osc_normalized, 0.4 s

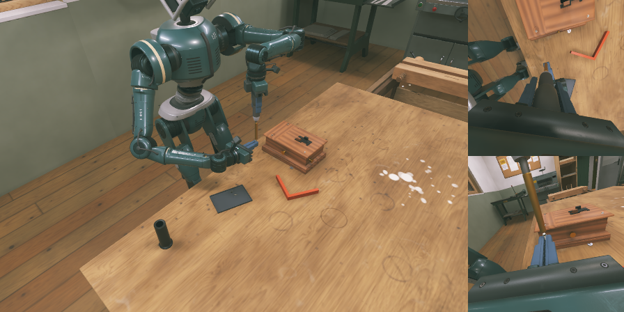R 405 -11 123, 1 99 -13, 100 -1 0, 2. L 405 -1 299, -1 0 -100, 87 -49 -1, 35. Base. Camera 1065 -764 905, -55 53 -65, 72 70 -5

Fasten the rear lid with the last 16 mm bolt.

[0.001, 0.000, 0.006, 0.000, 0.000, 0.000, 1.00, 0.001, 0.000, -0.062, 0.000, 0.000, 0.000, 1.00, 0.000, 0.000, 0.000]
